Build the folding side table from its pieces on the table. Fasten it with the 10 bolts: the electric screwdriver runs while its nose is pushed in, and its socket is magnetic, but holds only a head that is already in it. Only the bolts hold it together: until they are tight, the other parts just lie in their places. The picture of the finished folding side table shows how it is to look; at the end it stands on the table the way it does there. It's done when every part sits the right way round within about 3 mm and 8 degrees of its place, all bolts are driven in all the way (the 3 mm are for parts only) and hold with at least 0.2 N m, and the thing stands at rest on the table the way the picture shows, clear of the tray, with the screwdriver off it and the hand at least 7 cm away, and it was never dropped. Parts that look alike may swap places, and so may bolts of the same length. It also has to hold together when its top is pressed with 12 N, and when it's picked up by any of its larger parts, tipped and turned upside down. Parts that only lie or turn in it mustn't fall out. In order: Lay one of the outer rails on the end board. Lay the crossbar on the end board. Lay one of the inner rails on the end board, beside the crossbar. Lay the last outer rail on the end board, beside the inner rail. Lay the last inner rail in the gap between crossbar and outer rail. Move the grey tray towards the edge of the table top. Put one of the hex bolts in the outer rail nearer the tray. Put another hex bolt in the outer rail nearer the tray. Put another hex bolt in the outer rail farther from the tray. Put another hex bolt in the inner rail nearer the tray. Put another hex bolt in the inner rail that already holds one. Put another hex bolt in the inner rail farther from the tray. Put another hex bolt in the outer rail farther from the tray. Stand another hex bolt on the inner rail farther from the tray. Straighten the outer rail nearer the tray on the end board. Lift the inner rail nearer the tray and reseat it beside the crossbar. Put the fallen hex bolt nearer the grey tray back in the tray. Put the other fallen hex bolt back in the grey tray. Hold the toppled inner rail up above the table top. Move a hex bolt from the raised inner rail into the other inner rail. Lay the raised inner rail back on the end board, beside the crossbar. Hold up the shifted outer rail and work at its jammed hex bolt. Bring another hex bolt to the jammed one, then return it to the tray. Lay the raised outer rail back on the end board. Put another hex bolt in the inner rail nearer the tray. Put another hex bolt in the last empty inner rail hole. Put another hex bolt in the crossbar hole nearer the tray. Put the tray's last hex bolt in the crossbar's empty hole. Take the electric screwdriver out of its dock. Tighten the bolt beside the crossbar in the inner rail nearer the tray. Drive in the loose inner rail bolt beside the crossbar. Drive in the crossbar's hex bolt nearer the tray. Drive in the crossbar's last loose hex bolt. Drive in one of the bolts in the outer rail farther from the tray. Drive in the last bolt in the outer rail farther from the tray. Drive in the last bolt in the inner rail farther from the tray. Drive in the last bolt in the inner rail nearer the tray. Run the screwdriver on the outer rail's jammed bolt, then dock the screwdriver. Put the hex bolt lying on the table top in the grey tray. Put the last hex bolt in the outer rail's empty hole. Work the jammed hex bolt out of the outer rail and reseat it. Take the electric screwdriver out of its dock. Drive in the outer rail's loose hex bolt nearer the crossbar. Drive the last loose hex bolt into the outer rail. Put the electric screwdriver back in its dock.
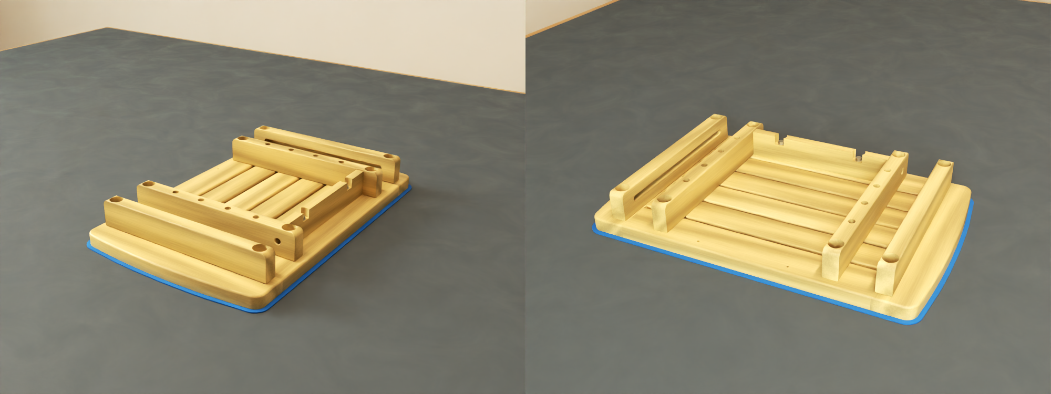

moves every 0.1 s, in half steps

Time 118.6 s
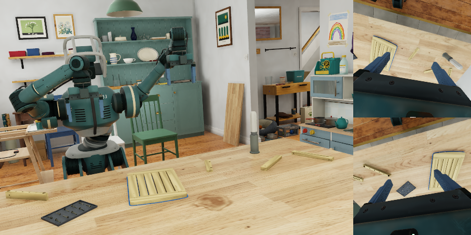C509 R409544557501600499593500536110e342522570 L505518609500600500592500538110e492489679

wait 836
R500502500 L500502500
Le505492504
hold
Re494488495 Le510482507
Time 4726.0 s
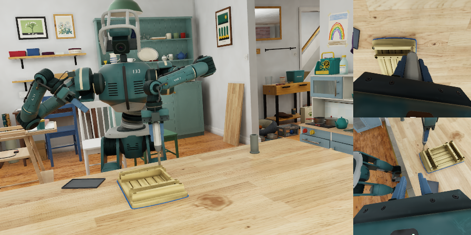C509 R402538583570571508519492402032e321547618 L476573569500600499599500513030e534502614

L502512501
hold
L500514500
hold
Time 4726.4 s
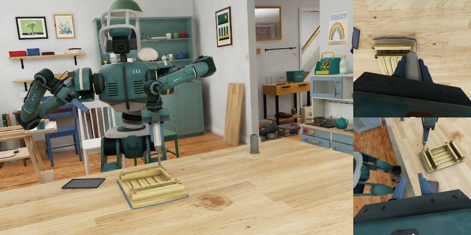C509 R402538583570571508519492402032e321547618 L476573569500600499599500513030e534502614

hold
hold
hold
hold
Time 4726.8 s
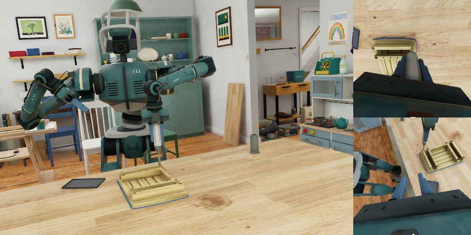C509 R402538583570571508519492402032e321547618 L476573569500600499599500513030e534502613

hold
L502512501
L502514501
hold
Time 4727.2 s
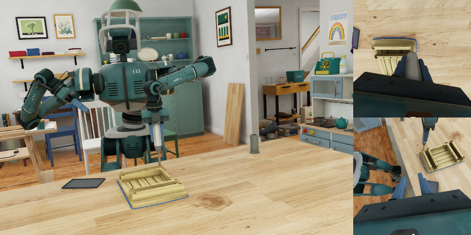C509 R402538583570571508519492402032e321547618 L476573569500600499599500513030e534502614

hold
hold
hold
hold
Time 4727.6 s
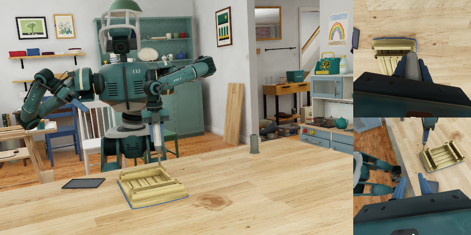C509 R402538583570571508519492402032e321547618 L476573569500600499599500513030e534502614

L500512500
hold
hold
hold
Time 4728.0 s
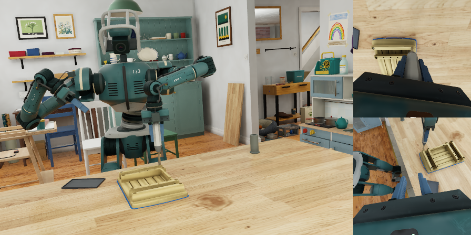C509 R402538583570571508519492402032e321547618 L476573569500600499599500513030e534502613

hold
hold
hold
Le490784520
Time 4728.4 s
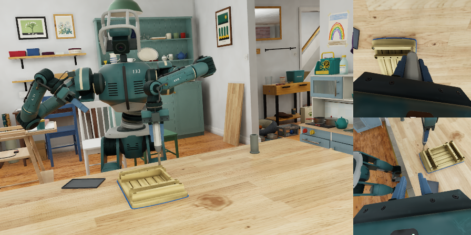C509 R402538583570571508519492402032e321547618 L476573569500600499599500513030e534502613

Re501502498
hold
hold
hold
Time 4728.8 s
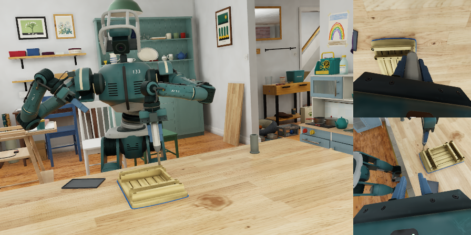C509 R402538583570571508519492402032e321548617 L475573569502600499599498512030e532534615

L504510501
L500502500
L500494500
L500490500e507482498
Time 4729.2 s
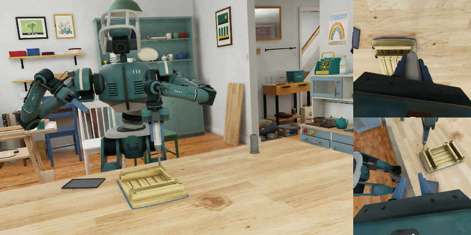C509 R402539583570571508519492402032e321548617 L476572569500600499599500513030e533535615

L500484500
L499474502e505472496
L494466501e500466493
L485474496
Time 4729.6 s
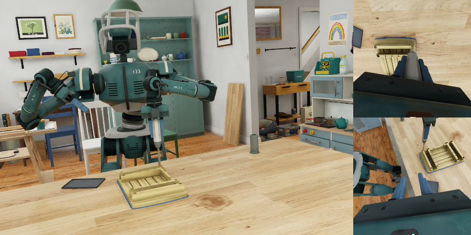C509 R402538583570571508519492402032e321547618 L475568569500600499599500513030e534530614

L466482489e474482478
L443484479
L426486472
L419490471
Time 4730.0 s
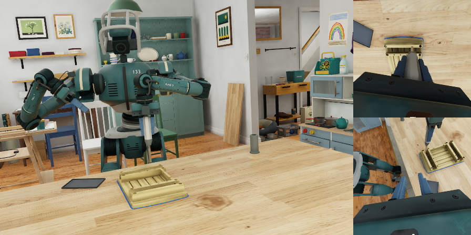C509 R402538583570571508519493402032e321548617 L465565565500600499599500513030e524527608

L417494470
L417498470
L423502472
L428504473
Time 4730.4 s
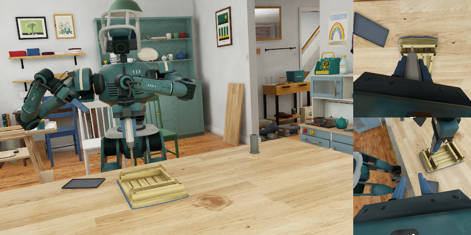C509 R402539583570571508519493402032e321548617 L447564558500600499599500513030e507525601

L444506478
L462508487
L480508493
hold
